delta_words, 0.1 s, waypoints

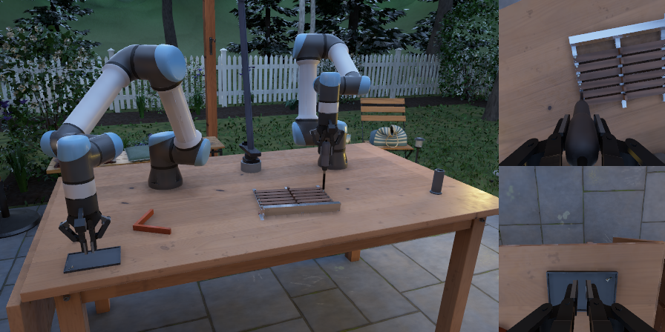R -432 532 891, 1 100 0, -95 1 -30, 11. L 309 416 1435, 1 100 -3, -100 1 2, 34. Camera 612, 0 32 95, 100 -1 0

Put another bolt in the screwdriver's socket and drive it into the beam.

R right 0 tipaway 0 L down 2 ccw 1 close 10
